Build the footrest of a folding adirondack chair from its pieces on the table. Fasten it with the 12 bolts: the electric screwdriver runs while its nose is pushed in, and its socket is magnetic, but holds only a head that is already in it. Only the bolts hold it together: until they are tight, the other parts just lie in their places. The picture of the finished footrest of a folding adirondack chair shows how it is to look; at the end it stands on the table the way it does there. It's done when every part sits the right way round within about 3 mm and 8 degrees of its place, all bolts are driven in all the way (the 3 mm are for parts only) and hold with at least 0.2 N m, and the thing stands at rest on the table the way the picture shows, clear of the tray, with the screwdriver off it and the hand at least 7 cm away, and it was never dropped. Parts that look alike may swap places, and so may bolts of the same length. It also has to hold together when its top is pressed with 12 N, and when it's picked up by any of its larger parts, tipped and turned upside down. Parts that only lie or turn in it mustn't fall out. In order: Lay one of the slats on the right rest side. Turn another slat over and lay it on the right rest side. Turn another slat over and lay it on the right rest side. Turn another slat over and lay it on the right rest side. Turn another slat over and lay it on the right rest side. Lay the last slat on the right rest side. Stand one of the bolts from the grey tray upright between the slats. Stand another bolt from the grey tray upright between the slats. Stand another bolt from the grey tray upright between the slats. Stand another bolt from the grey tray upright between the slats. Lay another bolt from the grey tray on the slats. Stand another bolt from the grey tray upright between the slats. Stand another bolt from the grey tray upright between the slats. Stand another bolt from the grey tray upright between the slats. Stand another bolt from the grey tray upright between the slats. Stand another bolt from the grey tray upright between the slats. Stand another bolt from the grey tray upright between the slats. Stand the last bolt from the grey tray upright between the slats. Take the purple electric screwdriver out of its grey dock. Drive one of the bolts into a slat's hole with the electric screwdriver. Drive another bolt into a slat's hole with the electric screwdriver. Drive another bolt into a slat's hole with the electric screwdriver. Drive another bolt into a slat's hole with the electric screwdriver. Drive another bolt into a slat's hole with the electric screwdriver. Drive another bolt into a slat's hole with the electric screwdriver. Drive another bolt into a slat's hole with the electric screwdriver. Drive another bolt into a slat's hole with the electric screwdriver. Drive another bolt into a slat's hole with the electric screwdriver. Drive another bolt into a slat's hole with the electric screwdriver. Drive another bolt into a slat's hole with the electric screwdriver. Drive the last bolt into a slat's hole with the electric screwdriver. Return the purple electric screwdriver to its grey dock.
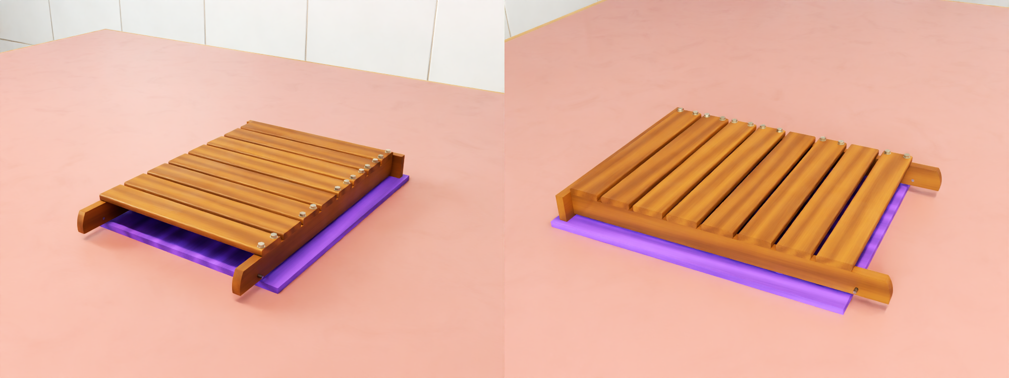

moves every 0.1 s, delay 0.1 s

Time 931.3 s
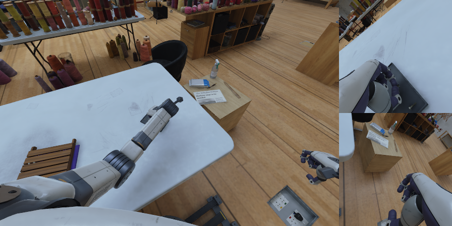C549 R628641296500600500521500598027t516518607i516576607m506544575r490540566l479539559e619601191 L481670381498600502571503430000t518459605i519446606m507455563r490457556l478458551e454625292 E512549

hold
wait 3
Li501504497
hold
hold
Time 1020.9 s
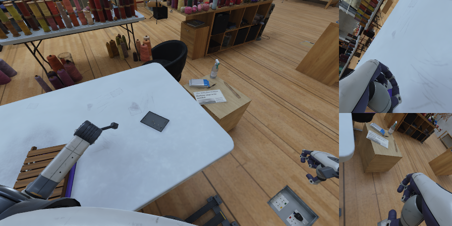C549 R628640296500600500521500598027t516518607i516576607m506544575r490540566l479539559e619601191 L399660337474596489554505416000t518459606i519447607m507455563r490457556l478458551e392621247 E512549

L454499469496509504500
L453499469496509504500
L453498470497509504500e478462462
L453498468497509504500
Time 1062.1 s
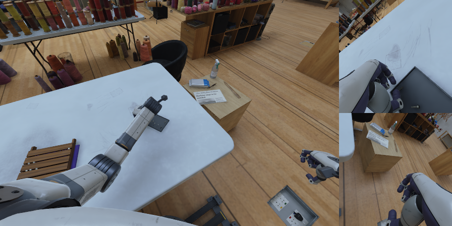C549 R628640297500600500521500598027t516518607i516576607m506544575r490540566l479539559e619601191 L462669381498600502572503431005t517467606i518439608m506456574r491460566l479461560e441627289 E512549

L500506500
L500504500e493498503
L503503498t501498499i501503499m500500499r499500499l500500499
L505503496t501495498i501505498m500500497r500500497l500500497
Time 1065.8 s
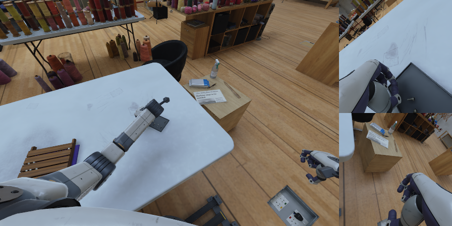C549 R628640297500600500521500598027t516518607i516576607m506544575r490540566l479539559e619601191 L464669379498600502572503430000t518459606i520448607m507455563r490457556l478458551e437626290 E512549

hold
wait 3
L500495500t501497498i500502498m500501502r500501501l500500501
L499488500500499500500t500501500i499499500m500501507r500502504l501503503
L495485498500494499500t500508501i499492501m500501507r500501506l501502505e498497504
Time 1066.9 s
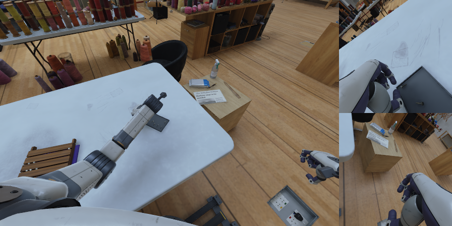C549 R628641297500600500521500598027t516518607i516576607m506544575r490540566l479539559e619601191 L460664377499600501583501444005t518467606i518439608m507456574r490460565l479461559e437625291 E512549

L495496498499492499500r500500501l500500501
L497498499
L498499499499498500500
hold
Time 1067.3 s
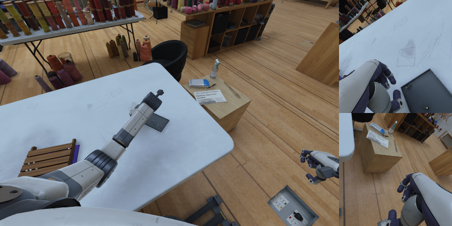C549 R628641297500600500521500598027t516518607i516576607m506544575r490540566l479539559e619601191 L458662376500600500587500451006t518468606i518438608m507456574r490460566l479461560e438625292 E512549

L500500500500499500500
hold
hold
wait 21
L504500499499500499500t499505500i499495500
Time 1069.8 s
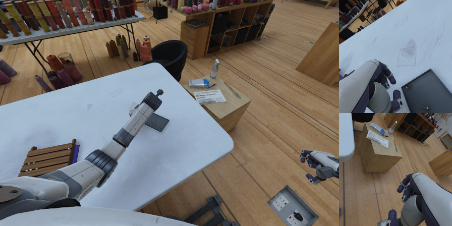C549 R628641297500600500521500598027t516518607i516576607m506544575r490540566l479539559e619601191 L458662376500600500587500451006t518468606i518438608m507456574r490460566l479461560e438625292 E512549

L512500498498500496500
L522500494496500493500t499511500i499489500
L532501490495500491500t498510500i499488500
L536501489494500490500t499508501
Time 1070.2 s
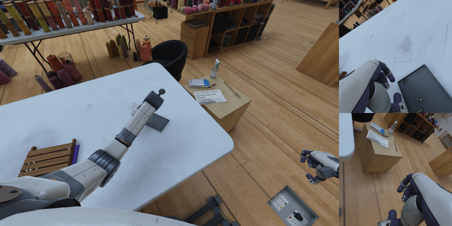C549 R628641297500600500521500598027t516518607i516576607m506544575r490540566l479539559e619601191 L466663374508600495587490452022t516478606i517427608m507456574r490460566l479461560e443625292 E512549

L532502490495500491500t498511507i498490507
L522504494496500493500t499508506i498493508
L513506496t499508507i499494507
L505508499499500498500i500498502
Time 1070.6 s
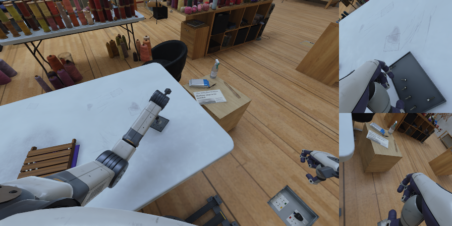C549 R628641297500600500521500598027t516518607i516576607m506544575r490540566l479539559e619601191 L476664371518598490585479452038t515489613i515416616m507456574r490460566l479461560e449626292 E512549

L502510500t500502502
L502511500e498500500
L503508501
L504504502
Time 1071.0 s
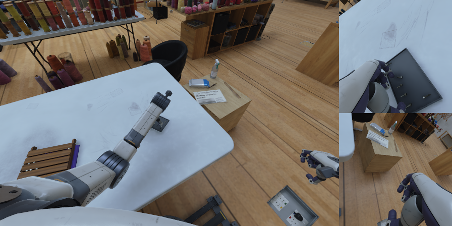C549 R628641297500600500521500598027t516518607i516576607m506544575r490540566l479539559e619601191 L477668371518598490585479452040t515491615i515416616m507456574r490460566l479461560e449626292 E512549

L506502502
L508500503
L508499503
L508499504
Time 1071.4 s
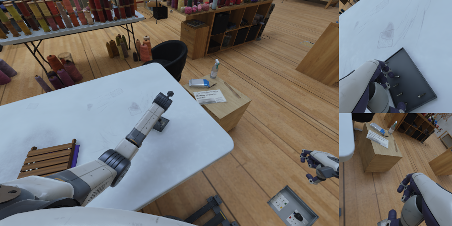C549 R628641297500600500521500598027t516518607i516576607m506544575r490540566l479539559e619601191 L480668372519598490585479452040t515491615i515416616m507456574r490460566l479461560e451625293 E512549

L508500503
L509500504
L509500503
L508499503
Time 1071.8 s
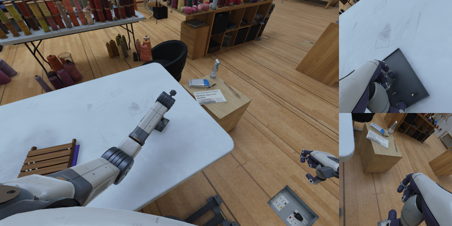C549 R628641297500600500521500598027t516518607i516576607m506544575r490540566l479539559e619601191 L484668373519598490585479452040t515491615i515416616m507456574r490460566l479461560e454623294 E512549

L507498503
L504497502
L501493500
L498492499
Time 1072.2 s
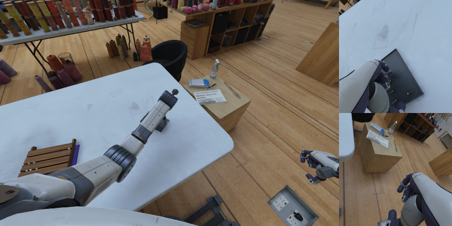C549 R628641297500600500521500598027t516518607i516576607m506544575r490540566l479539559e619601191 L485667374519598490585479452040t515491615i515416616m507456574r490460566l479461560e455622295 E512549

L498494499
L499497499
hold
hold
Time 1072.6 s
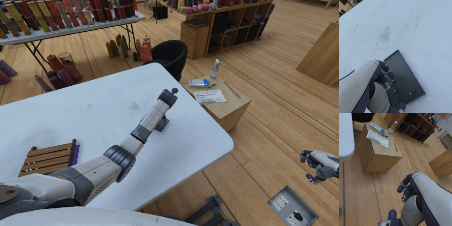C549 R628641297500600500521500598027t516518607i516576607m506544575r490540566l479539559e619601191 L485665374519598490585479452040t515491615i515416616m507456574r490460566l479461560e455623295 E512549

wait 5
Lt500499499i500502498
L498499500t500496496i500503498
L495499499501500502500t500495500i500505500m500500499r500500499l500500499
L491498496502500504500t501492499i501507499m500500497r500500497l501500497
L488498494503500505500t501490499i502510498
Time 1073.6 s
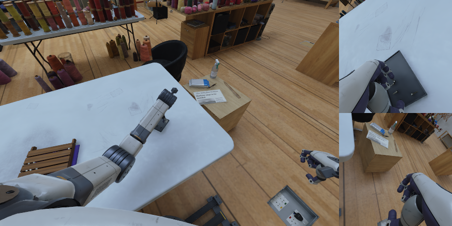C549 R628641297500600500521500598027t516518607i516576607m506544575r490540566l479539559e619601191 L483664373516598491586481452032t515485614i515421615m507456573r490460565l479461558e453623295 E512549

L485497493503500506500m500500497r500500497l501499497
L483496494504500507500m500500497r500500497l501500497
L483497493504500507500t500499499i500501499m500500497r500500497l500500498
L483497494504500507500t500498498i500502498m500500497r500500497l500500498
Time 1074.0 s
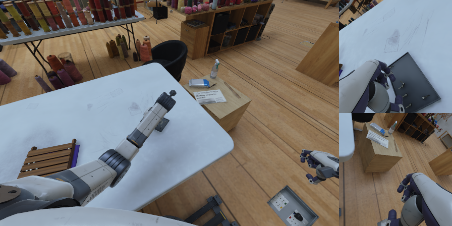C549 R628641297500600500521500598027t516518607i516576607m506544575r490540566l479539559e619601191 L477663371509600495587490451020t516478612i517429613m507456570r490460561l480461555e450625292 E512549

L486499495503500506500m500500497r500500497l500500498
L490499496502500504500t501491492i501508492m500500497l500499498
L493499497501500503500t502487492i502512492m500500497r500499498l500499498
Lt502490494i502509495m500500497
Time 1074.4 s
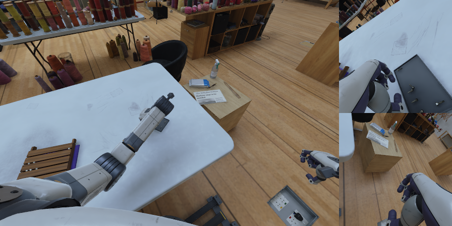C549 R628641297500600500521500598027t516518607i516576607m506544575r490540566l479539559e619601191 L472663369502600499587498451011t516471607i518435607m507456566r490460558l479460553e446627290 E512549

L499500499t501495498m500499498r500499499l500499499
Lt501498500i500502501m500499498r499499499
Lt500498500i500503500l500499499
Lt500496500i500504500r500499499l500499499
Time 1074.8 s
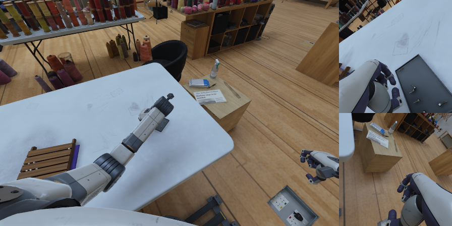C549 R628641297500600500521500598027t516518607i516576607m506544575r490540566l479539559e619601191 L471662369501600499587499451000t518463603i519442604m507455563r490459557l479459551e445627289 E512549

Lt499505503i499496503m499501512r500501509l501502508
hold
hold
Lm500500502l500500502
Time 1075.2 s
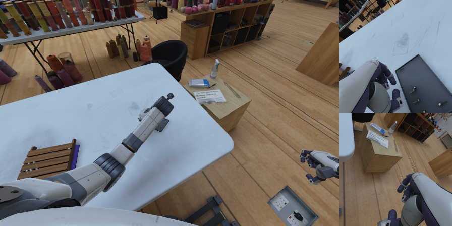C549 R628641297500600500521500598027t516518607i516576607m506544575r490540566l479539559e619601191 L471662369501600499587499451005t517467606i518438607m506456574r490460565l479461559e445627289 E512549

Lm500500501
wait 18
L500500501500503500500
L501500501500508500500
L503501501501515500500
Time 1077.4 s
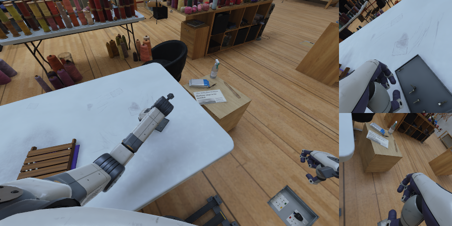C549 R628641297500600500521500598027t516518607i516576607m506544575r490540566l479539559e619601191 L471662369501600499585499447005t517468606i518438607m506457574r490460566l479461559e444627289 E512549

L504501502501520500500
L506501502500523500500e478500497
L506501502500525500500
L507502502500526500500
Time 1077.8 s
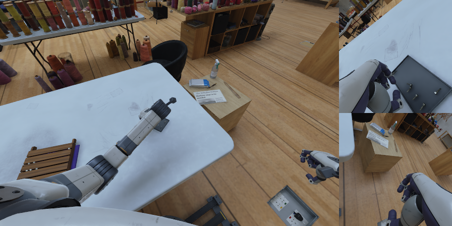C549 R628641297500600500521500598027t516518607i516576607m506544575r490540566l479539559e619601191 L474663370500600499566500425005t517468606i518438607m506457574r490460566l479461559e436628288 E512549

L506501502500526500500
L506501503500526499500
L506501503500525499500
L507501503500525499500
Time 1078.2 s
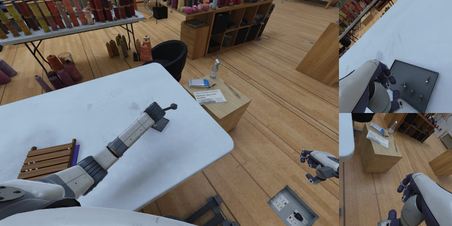C549 R628641297500600500521500598027t516518607i516576607m506544575r490540566l479539559e619601191 L476663371500600499536499407005t517468606i518438607m506457574r490460566l479461559e428627287 E512549

L507501502500525500500t500499500
L507501502500526500500
L507501503500525500500e479491505
L506501503500525499500
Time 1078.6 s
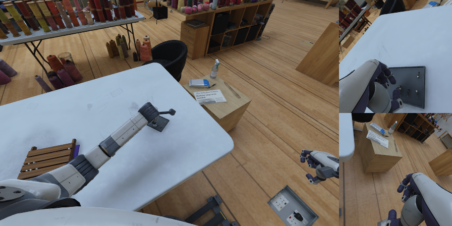C549 R628641297500600500521500598027t516518607i516576607m506544575r490540566l479539559e619601191 L479664372500600499506499400005t517467606i518438607m506457574r490460566l479461559e423625287 E512549

L506502503500525499500
L506501503500526499500
L506502503500526499500
L506502503500525499500
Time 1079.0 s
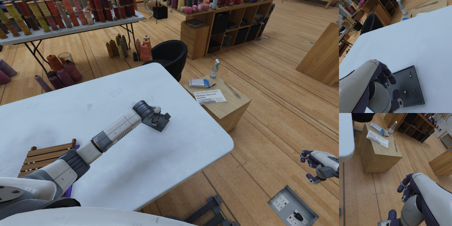C549 R628640297500600500521500598027t516518607i516576607m506544575r490540566l479539559e619601191 L482664373500600499467499406004t517467606i518438607m506457574r490460566l479461559e415619291 E512549

L507502503500525499500
L506501503501525499500
L507501503501525499500
L506502503500525499500
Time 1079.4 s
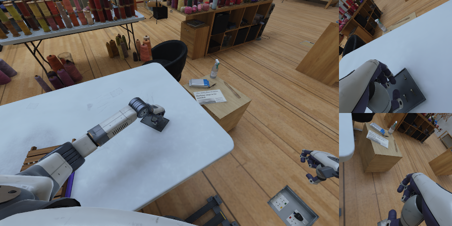C549 R628640297500600500521500598027t516518607i516576607m506544575r490540566l479539559e619601191 L484665374501600500437501422004t517467606i518438607m506457574r490460566l479461559e412615295 E512549

L507502502500526499500
L506502502500526499500
L506502503500526499500
L506502503500526499500
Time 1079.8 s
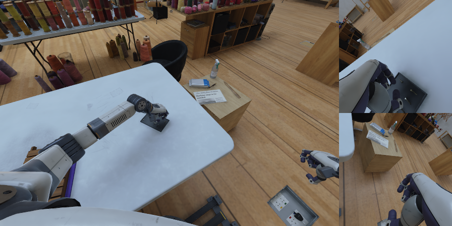C549 R628640297500600500521500598027t516518607i516576607m506544575r490540566l479539559e619601191 L487666375502600500416501445004t517467606i518438607m506457574r490460566l479461559e412611300 E512549

L507502503501525499500
L507503502501525499500
L507503502500526500500
L507502503500526500500
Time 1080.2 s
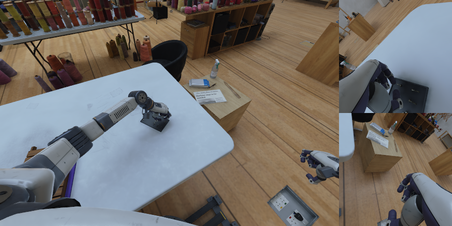C549 R628640297500600500521500598027t516518607i516576607m506544575r490540566l479539559e619601191 L490667376503600500402503481004t517467606i518438607m506457574r490460566l479461559e421608307 E512549

L507502503500526499500
L506502503500524499500
L506501502500522500500
L505502502501518500500
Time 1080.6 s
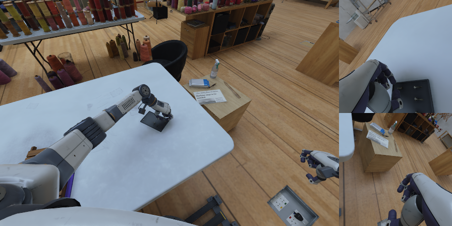C549 R628640297500600500521500598027t516518607i516576607m506544575r490540566l479539559e619601191 L492667377504600499401504510004t517467606i518438607m506457574r490460566l479461559e429605312 E512549

L503504501501512500500
L501507501500507500500
L500508500
L500508500
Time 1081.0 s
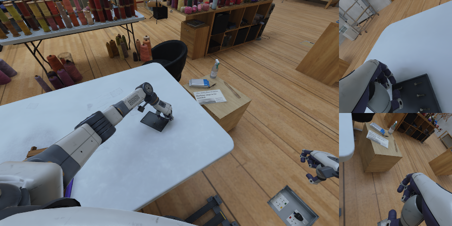C549 R628640297500600500521500598027t516518607i516576607m506544575r490540566l479539559e619601191 L493669378504600499403504526004t517467606i518438607m506457574r490460566l479461559e438602316 E512549

L500506500t500499500i500502500
L499504501t500496500i500505500
L496503501
L493503502t500499499i500502499m500500499
